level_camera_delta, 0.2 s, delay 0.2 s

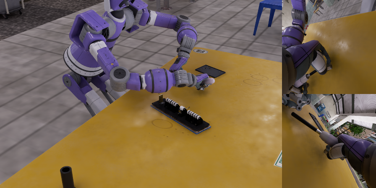R 314 890 1654, 55 83 9, 51 -41 75, 0, tips 35 64 102, 20 40 65, 6 39 65, -10 38 58. L 175 899 1768, 18 95 -24, 79 0 61, 0, tips 18 -41 107, 19 -53 107, 7 -45 63, -10 -43 56. Base. Camera 905, -2 48 88, 100 3 0

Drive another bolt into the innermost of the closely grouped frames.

R500499500500500500500t500501500i500507493m499508494r499507496 L500510500500500500500t501497498i501503498m500500501r500500500 B500500500
